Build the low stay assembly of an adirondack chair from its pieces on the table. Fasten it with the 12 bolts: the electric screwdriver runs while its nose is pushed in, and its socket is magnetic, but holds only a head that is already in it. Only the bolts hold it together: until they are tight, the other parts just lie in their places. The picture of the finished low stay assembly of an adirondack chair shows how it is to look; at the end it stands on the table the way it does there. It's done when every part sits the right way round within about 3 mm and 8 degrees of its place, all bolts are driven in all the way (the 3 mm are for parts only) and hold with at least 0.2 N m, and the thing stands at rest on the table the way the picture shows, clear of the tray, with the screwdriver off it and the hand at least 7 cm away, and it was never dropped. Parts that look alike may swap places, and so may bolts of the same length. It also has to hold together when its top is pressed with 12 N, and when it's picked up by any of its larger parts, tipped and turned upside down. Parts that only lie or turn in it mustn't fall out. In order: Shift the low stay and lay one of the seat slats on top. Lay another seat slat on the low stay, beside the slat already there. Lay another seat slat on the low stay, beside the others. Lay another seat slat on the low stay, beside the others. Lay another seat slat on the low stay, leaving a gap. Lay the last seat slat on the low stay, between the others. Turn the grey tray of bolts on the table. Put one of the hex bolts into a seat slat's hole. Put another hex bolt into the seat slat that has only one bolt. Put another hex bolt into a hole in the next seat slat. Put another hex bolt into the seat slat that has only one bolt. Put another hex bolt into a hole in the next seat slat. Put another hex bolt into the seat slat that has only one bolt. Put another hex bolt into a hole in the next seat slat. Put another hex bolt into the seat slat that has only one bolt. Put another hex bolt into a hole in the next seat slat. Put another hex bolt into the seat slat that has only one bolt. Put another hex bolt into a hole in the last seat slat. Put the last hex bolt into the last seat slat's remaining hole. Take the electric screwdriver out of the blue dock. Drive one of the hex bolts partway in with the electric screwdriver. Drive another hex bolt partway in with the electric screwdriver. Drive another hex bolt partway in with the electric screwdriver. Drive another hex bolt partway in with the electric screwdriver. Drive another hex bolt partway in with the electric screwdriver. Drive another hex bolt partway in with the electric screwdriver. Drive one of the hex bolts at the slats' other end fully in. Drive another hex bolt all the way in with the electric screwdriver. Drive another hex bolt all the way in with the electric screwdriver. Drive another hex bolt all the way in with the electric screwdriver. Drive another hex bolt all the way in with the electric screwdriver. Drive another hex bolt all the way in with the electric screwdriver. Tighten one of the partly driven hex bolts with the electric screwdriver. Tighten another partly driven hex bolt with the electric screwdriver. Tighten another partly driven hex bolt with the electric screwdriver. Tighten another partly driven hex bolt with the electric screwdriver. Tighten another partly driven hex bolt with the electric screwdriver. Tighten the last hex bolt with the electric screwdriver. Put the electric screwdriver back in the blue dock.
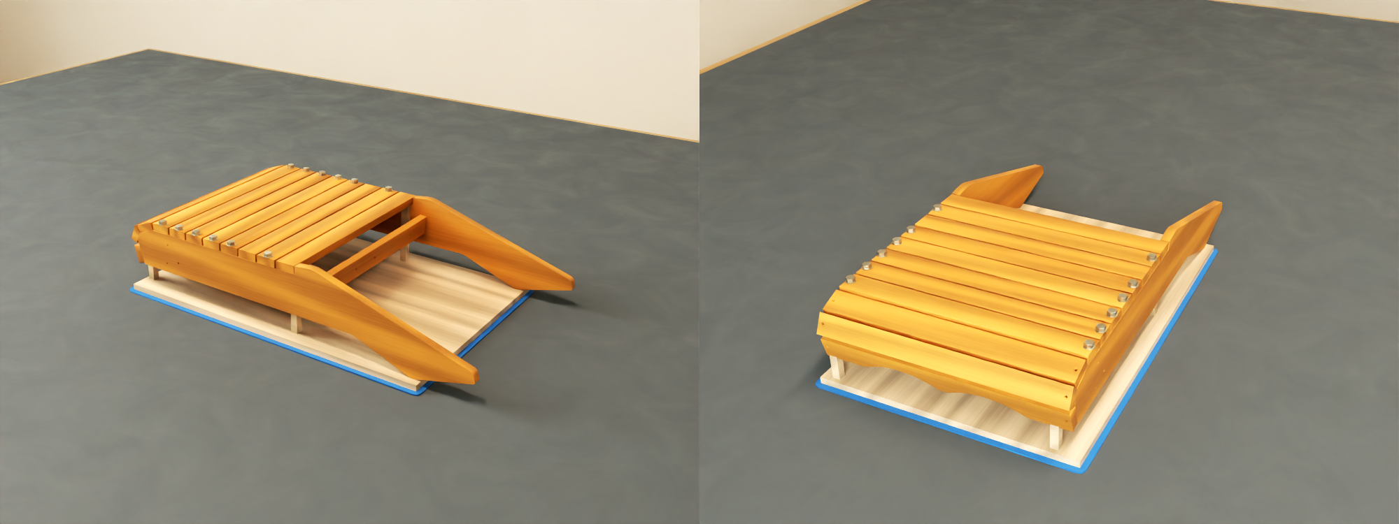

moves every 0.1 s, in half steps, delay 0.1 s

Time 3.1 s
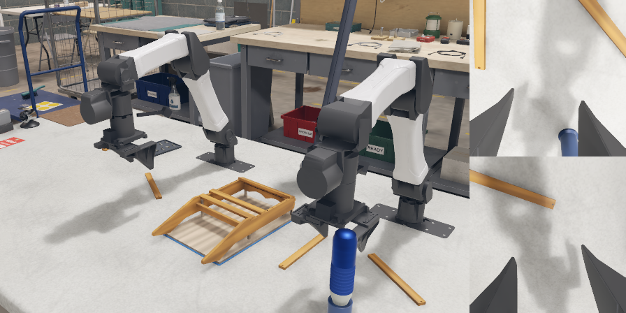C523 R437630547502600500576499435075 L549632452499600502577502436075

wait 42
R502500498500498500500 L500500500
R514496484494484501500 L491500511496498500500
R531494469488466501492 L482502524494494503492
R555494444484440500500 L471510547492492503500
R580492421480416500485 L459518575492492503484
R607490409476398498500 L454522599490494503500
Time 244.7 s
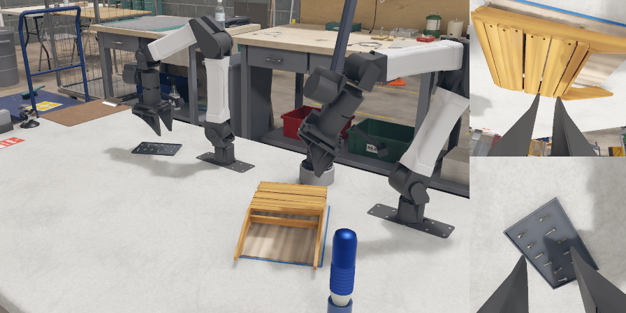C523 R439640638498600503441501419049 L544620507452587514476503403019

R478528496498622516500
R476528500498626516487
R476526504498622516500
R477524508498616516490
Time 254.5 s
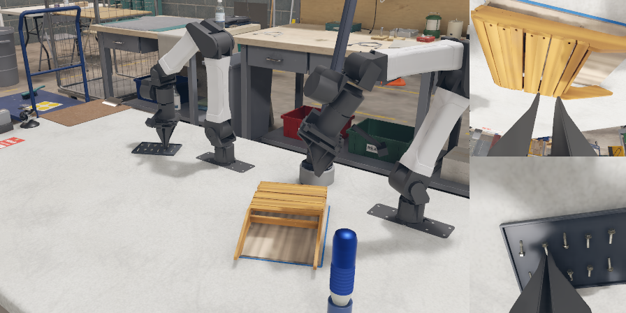C523 R439654640499600502401499514001 L544620507452586514477503403019

L384484524526416521500
L353480539537400528500
L334470551546388536503
R505496489498496496500 L331470561554386541500
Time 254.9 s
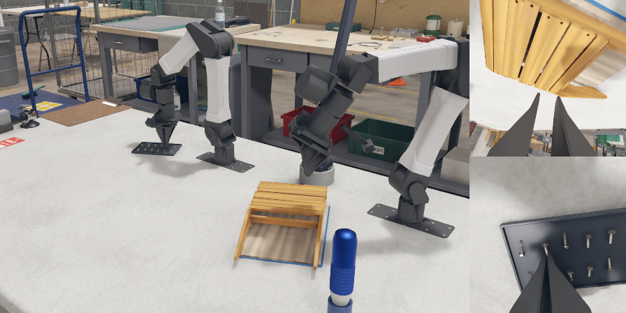C523 R439654640499600502401499514001 L534621512446584509505513401019

R501474486498496500500 L338476569559388542495
R493456473496492502500 L345480574565394544500
R483442455492486505500 L351480579571400545500
R465430431491478511500 L362484584575406545500
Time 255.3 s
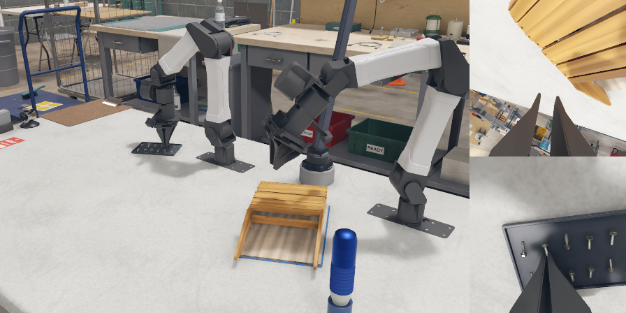C523 R440653638501600501401501513001 L515619523433574500542538418017

R450428403486468516500 L374488587579414542500
R447436371480458516500 L394494581574424537500
R448444344475450515500 L413498571566438534503
R457448334473446513500 L439508554549454523500
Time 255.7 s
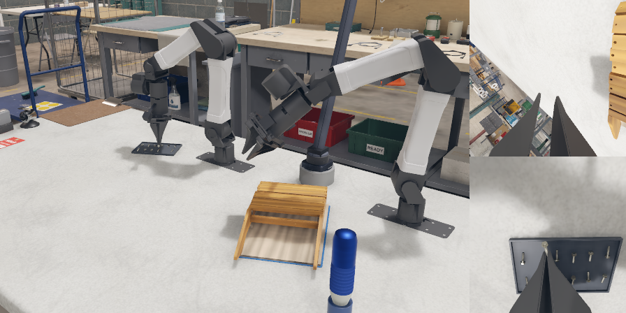C523 R434646629496600498400496499001 L501619534423564498555564447017

R469448332471444511500 L465520536529472511496
R487448334471446509500 L484524520515486505500
R507450336470446505500
R528454336470446501500
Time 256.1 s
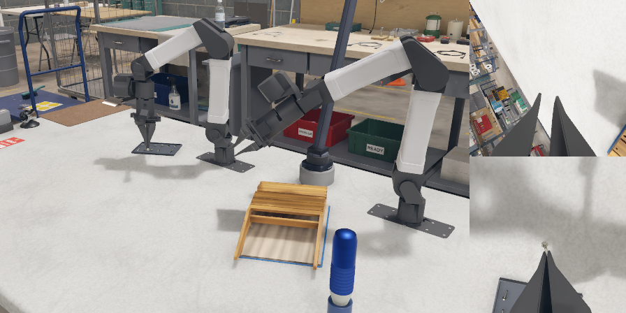C523 R429641606494599486405490470001 L495619542419559497556576468016

R544454337470446499500
R558452339470446497500
R571448344472446497500
R583448351471446495500
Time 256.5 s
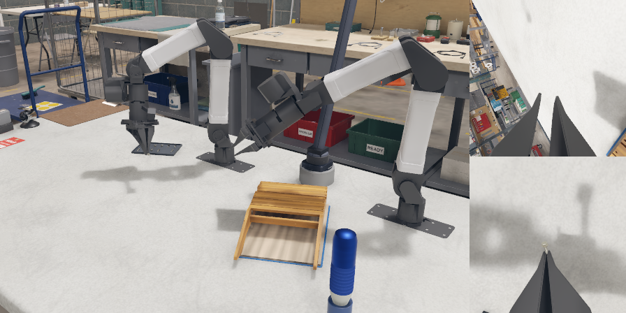C523 R434637584500597474418485445001 L495619542418558497556577470016

R592446356471446493500
R603444365471448491500
R612442378473448489500
R624444391474448485500
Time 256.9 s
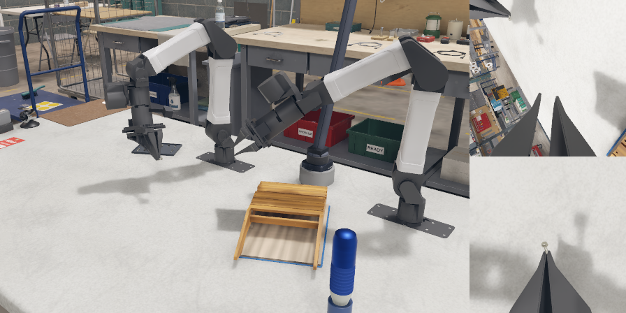C523 R446633563512593466437480425001 L495619542418558497556577470016

R633446402476448482500
R640448413478448480500
R645450425480448480500
R640452437484452480500
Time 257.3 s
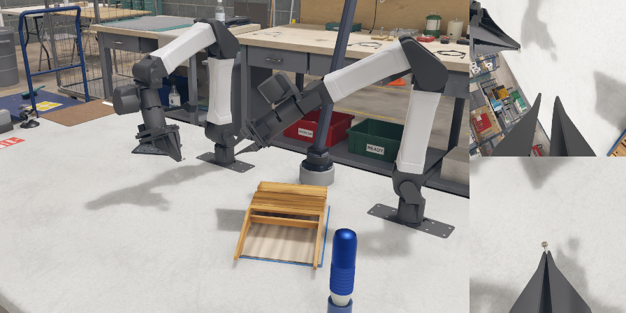C523 R464628549527589462459475412001 L495619542418558497556577470016

R628456453486456481500
R601466468490468483500
R568476479495478488500 L500520500
R541484488
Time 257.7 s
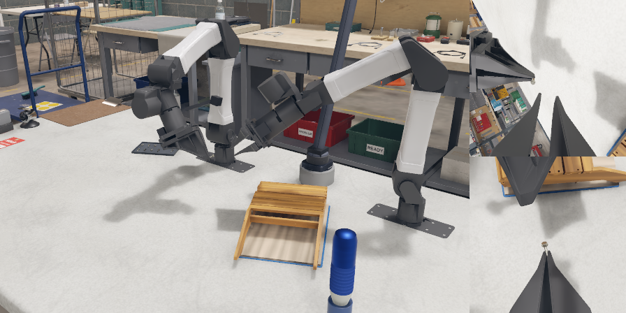C523 R483623542541584465480471406001 L495619542418558497556577470016

hold
hold
L500520500
hold
hold
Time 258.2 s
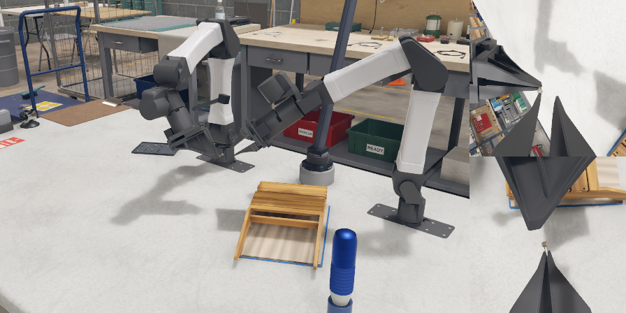C523 R487623541544583467484471406001 L495619542418558497556577470016

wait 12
L492512499
L475500494498498504500
L463492494497498508500
L457488492
L455482495
L455478495
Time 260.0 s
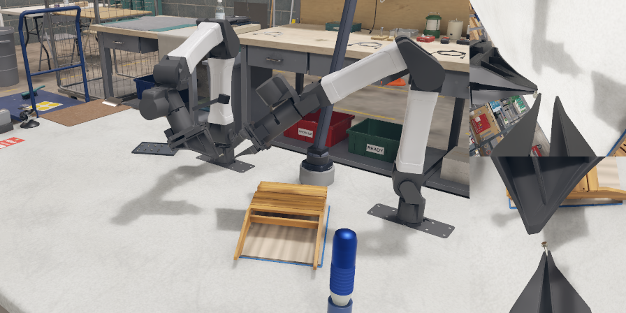C523 R487623541544583467484471406001 L493621542419559496557577469016

L459480492
L465484492
L471488493
L477490494
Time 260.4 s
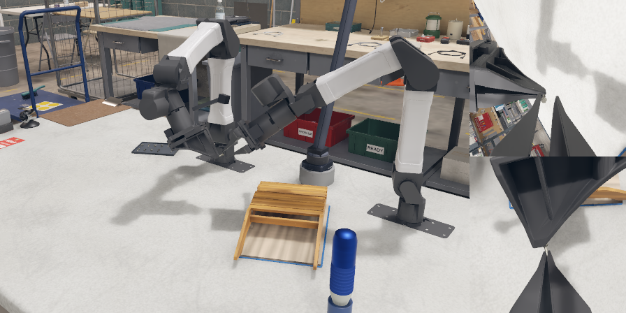C523 R487623541544583467484471406001 L490620542418557496555578469016

hold
hold
hold
hold
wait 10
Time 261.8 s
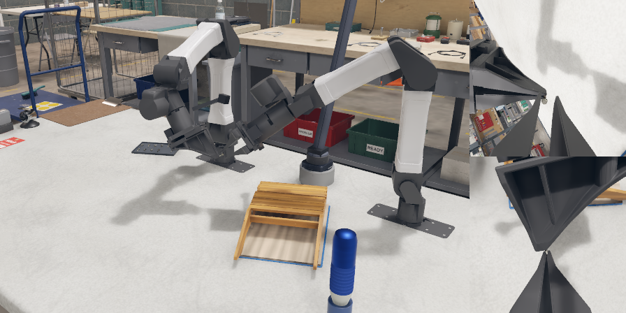C523 R487623541544583466484471406001 L489621541418557496555578469016

hold
L494488497498498504500
L520490498500498500500
L534490499500498498500
L540486498
L527484493500496500500
L499486490498496502500
L477494488496496504500
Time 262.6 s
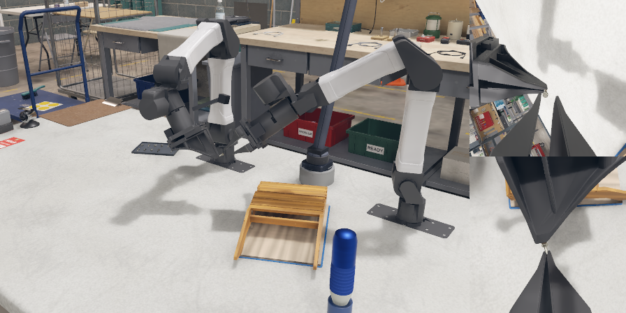C523 R487623541544583466484471406001 L492618541417556496554578469016

L469500489
L465500490
L463496492497498506500
L467488489
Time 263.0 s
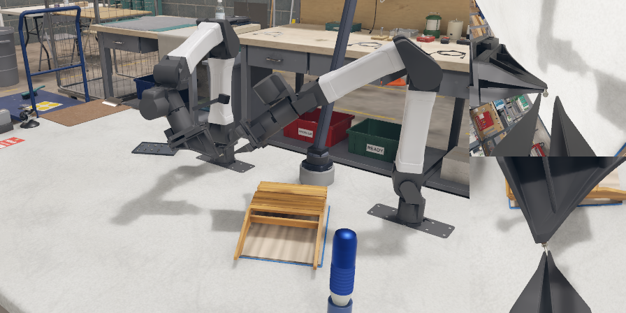C523 R487623541544583466484471406001 L491620541418557495555578469016

L469484489
hold
L475484492499498506500
hold
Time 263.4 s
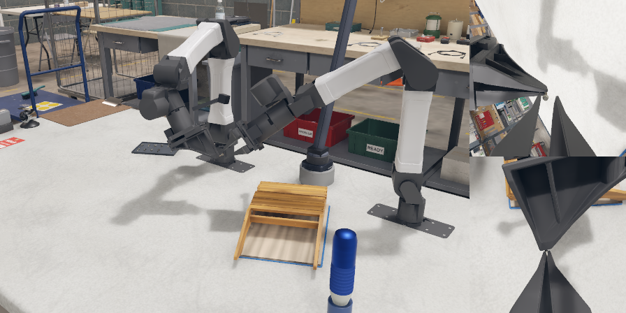C523 R487623541544583466484471406001 L489620540417556495555578469016

hold
hold
hold
hold
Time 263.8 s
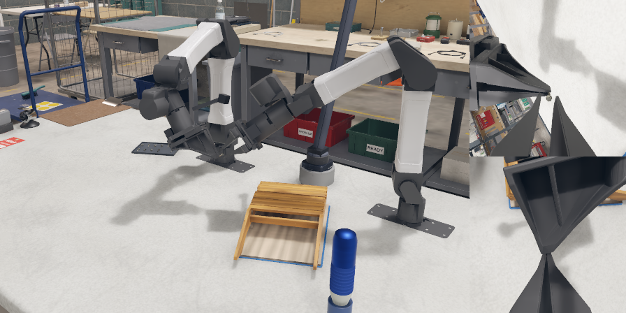C523 R487623541544583466484471406001 L488620540417556495554578469016

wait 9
L483490494498498504490
hold
L483488494
hold
L483488494499498506497
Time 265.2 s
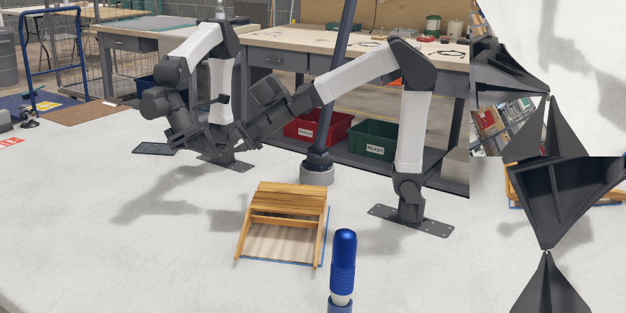C523 R487622541544583466484471406001 L488620540417556495555578469006

hold
hold
L483488494499498506505
hold
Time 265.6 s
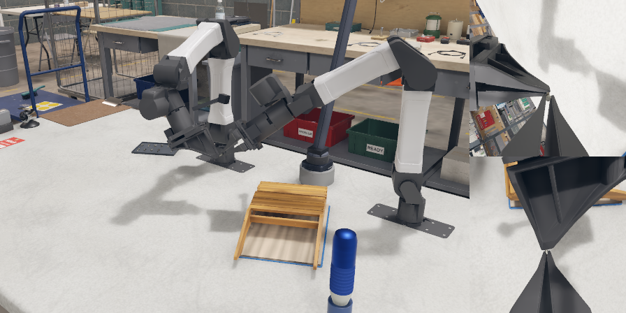C523 R487622541544583466484471406001 L488620540417556495555578469006

hold
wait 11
R505490493499500494515
hold
hold
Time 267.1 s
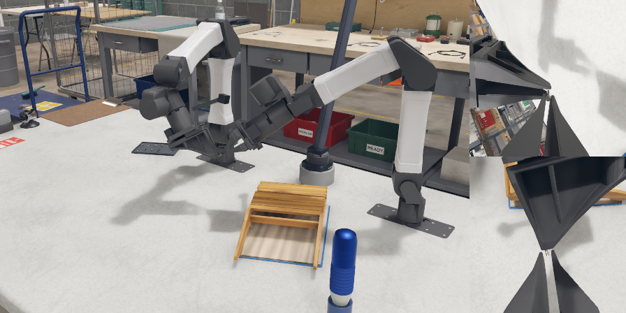C523 R487622541544583466484470406016 L488620540417556495554578469006

hold
R505492493
hold
R504490496
R500480502498498498500
R493468509
R478466516500500502500
R458468522503504506500 L489492493498498502500
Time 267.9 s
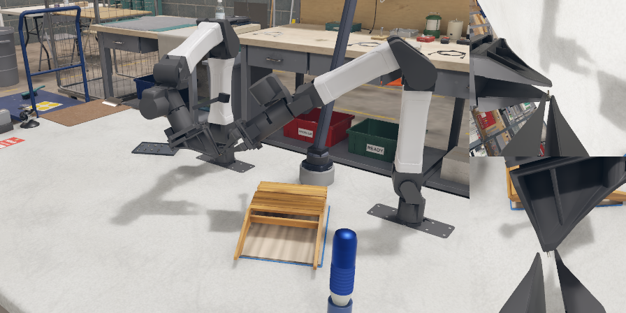C523 R486621542545583467484471406016 L488620540417555495554578469006

R426484526507516509500 L511500491496500496500
R402502528511526513503 L537508486493502487500
R394520529514530515500 L556504482490506477500
R398532528516530514495 L578498478487512467500
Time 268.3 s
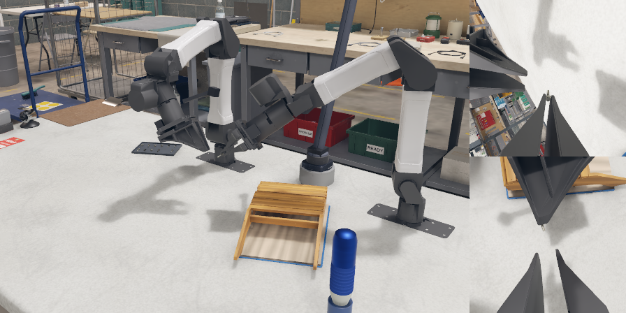C523 R478619544539585464476472407019 L489620540418557495555577468006

R406538528515528513500 L599496470484516457500
R409540529513528513500 L617498464483520449500
R396540541513536513500 L627500461484524443500
R381544554516544514500 L639508462486526439500
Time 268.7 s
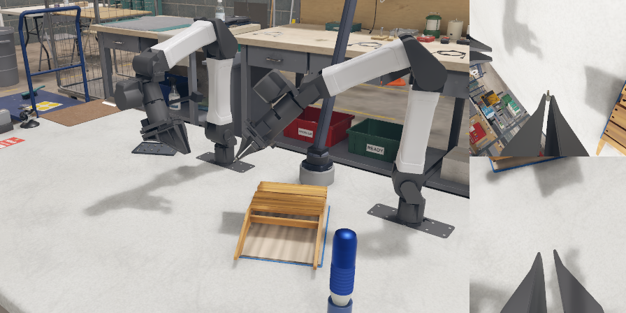C523 R465622548530588464463476410014 L499621536428569494565564460006

R369552574520552514500 L647516463488526437500
R367558592524554514503 L653518466490526437500
R374562607525556511500 L656516472494528438500
R381562617527556509496 L658512476496526440500
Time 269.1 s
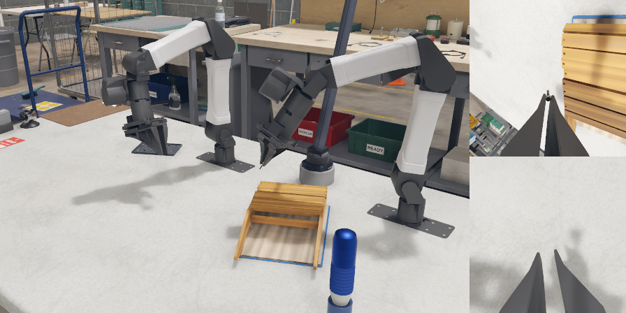C523 R447627557516592464444478420017 L516624530448585494576543450006

R392560626527556507500 L665514479500526438500
R403560633527554505500 L669518481504524437500
R414560639526554503500 L661520484506522441500
R426560644526554503500 L647522487509520447500
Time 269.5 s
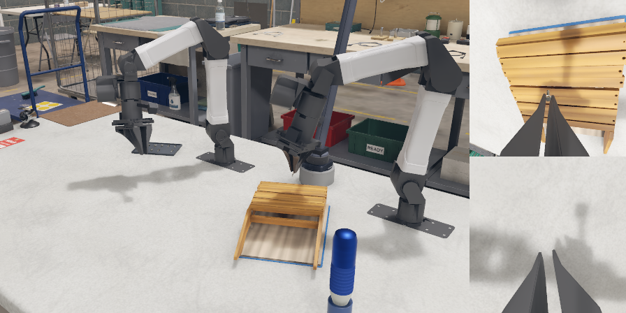C523 R432633574503595470425482437012 L535627526472596496579521442006

R439556649526554501500 L620528492508516459500
R449554654528556499503 L588526497
R462554659528556497500 L550520499507508485500
R472556662526556497495 L522516502504504496500
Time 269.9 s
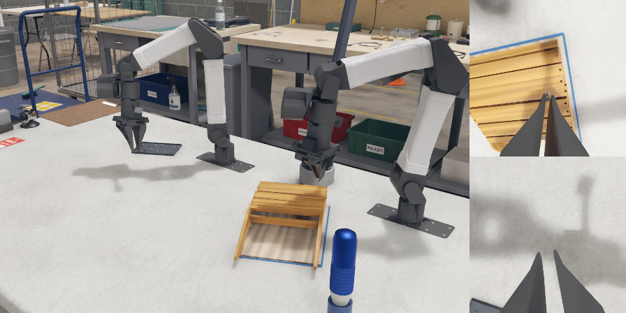C523 R423638595495598480411487457015 L550631524490600499578507438006

R485558664526556495500 L509516507502500502500
R499558663525556493500 L507518513
R510554660523556492500 L507516513500498504500
R522552653523554492500 L507512511
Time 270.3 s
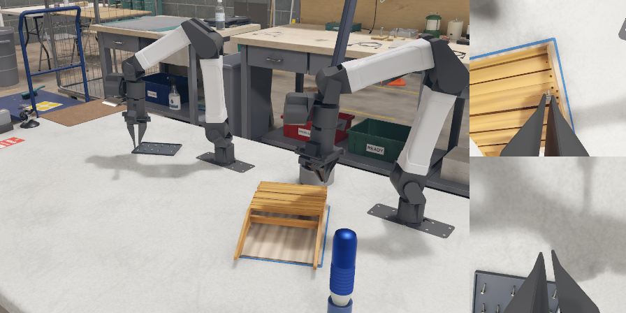C523 R420644617492599492402491481010 L552633525492600500578506437006

R530546636519548490500
R536540613515542490500
R530534581509532491500
R523530552505522493500 L500504504500500502500
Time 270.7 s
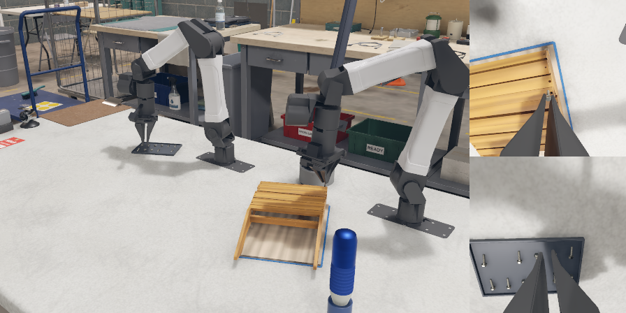C523 R424648636494600502400494504010 L553634526491600500578507438006

R519528532502510496500
R516530520500500498500
R518528514
R517526510498498496500
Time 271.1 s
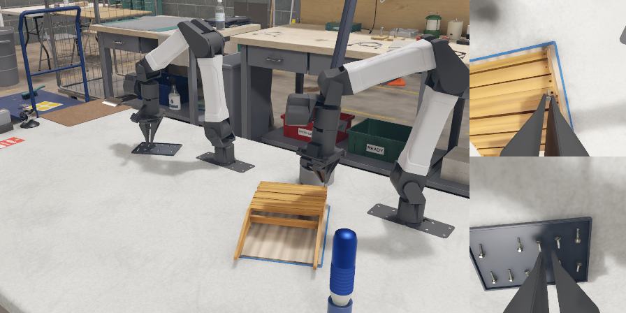C523 R426650641495600504401495510010 L553634526491600500578507438006

hold
R510518503
hold
hold
hold
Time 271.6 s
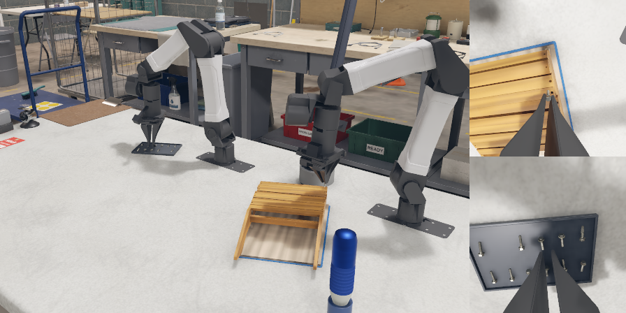C523 R427652642495600504401495509010 L553634526491600500578507438006

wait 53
R506510501500502498500 L500500502500500500500
R500502504500506500500 L498492496500502498500
R496496502500506502500 L493486495500502496500
R498496498500498502500 L489484495
R499502494500494500500 L490488499
R503516492497492494500 L495500507500500502500
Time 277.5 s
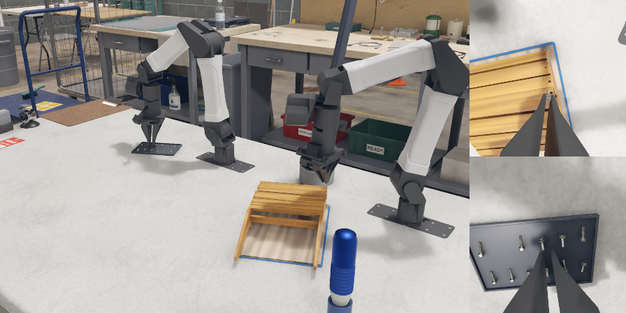C523 R427652642496600503401495509010 L552634525492600500578506438006

R507526491495492490500 L505510510
R509530491493494489500 L509514509498500502500
R509530491 L511514507
hold
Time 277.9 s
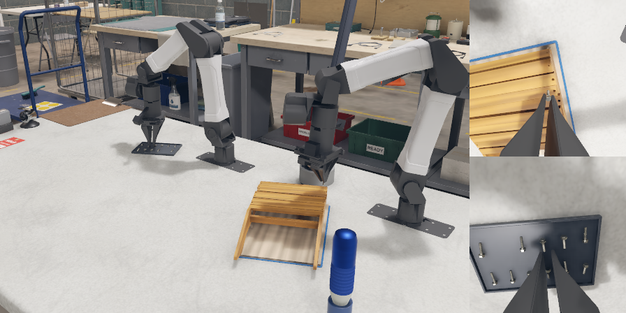C523 R427653641497600502400497508010 L552634526492600500578506438006

R503512494497496494500
hold
hold
hold
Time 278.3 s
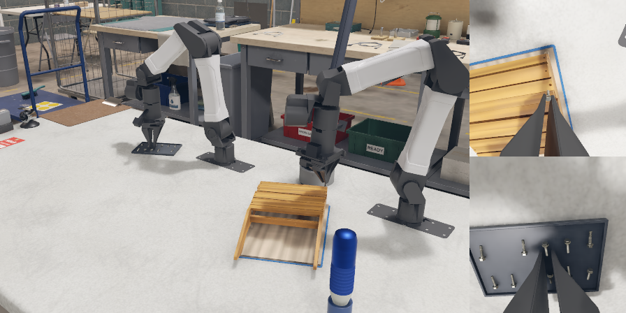C523 R428654641499600501400499508010 L553635527493600500578506437006

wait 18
L502502502498502502500
L502500504498510502500
L503498506500518502500
L505498508500520502500
L505500506500518500500
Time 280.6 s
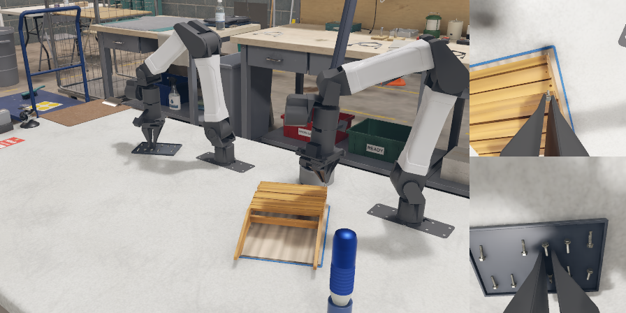C523 R428654641499600501400499508010 L553635527493600500575506435006

L503506506500514496500
L502514504499510490500
L502520504499508488500
L502522504499506486500
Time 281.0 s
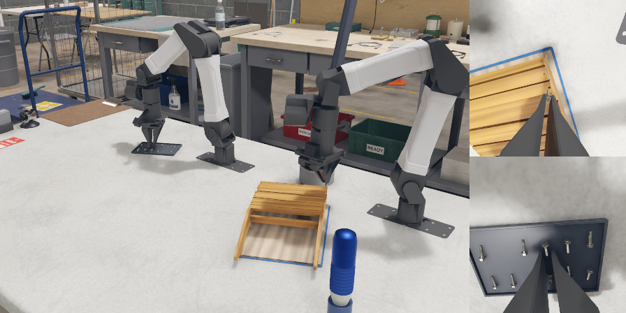C523 R428654641499600501400499508010 L554635527494600500573504432006

L502516504
L500510504499504494500
hold
hold
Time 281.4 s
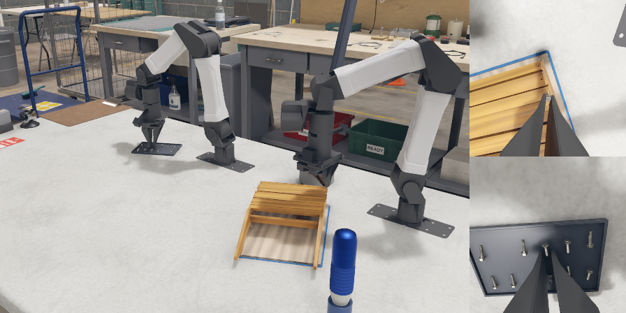C523 R428654641499600501400499508010 L554638527499600500573500431006

hold
hold
hold
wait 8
L498502502500502498500
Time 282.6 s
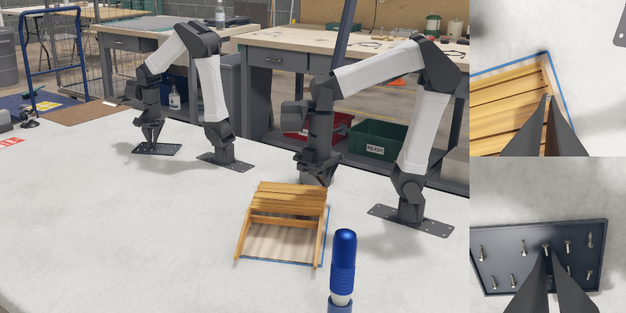C523 R428654641499600501400499508010 L554638527499600500573500431006

L496502500500494500500
L494502501500484500500
L494506499500482496500
L496512498499484494500
L498514498499488492500
hold
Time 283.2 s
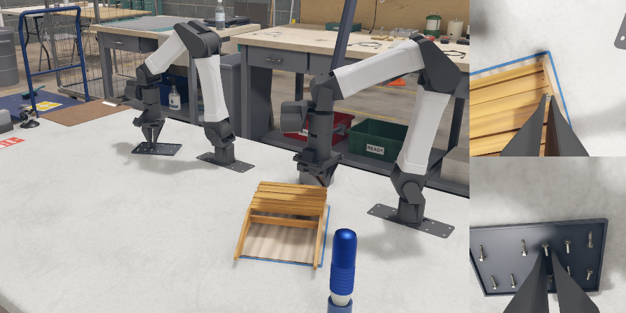C523 R428654641499600501400499508010 L554638527500600499575500434006

L496512496498490496500
L493512493498488498500
L489512491496486498500
L487512489496486500500
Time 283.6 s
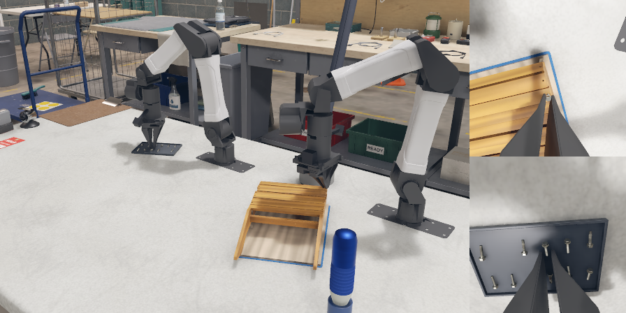C523 R428654641499600501400499508010 L554639527502600499577498436006

L485512487496486500500
L484514486494486503500
L482514484
hold
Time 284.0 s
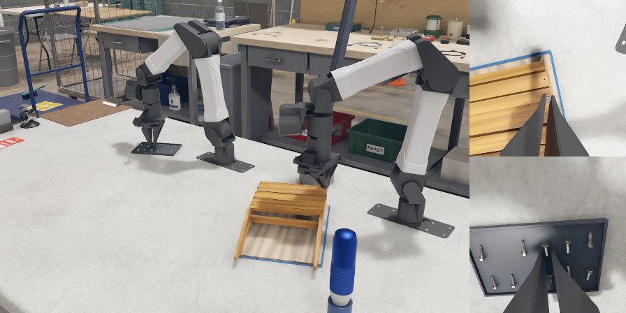C523 R428654641499600501400499508010 L553639527501600499580498440006

L491510495496500500500
L500508502500508498500
L502508504500510498500
L502508504
L502508502
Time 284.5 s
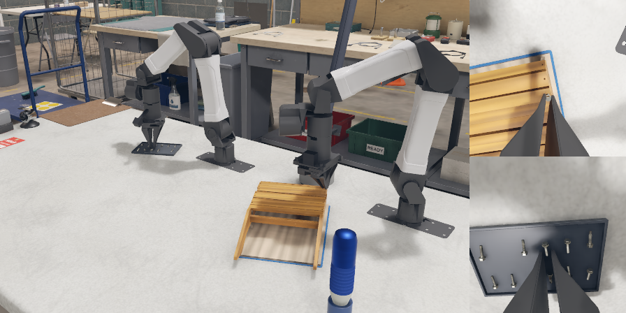C523 R428654641499600501400499508010 L553639527501600499580498439006

hold
hold
hold
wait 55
R503512494498496496490 L500506502500502498514
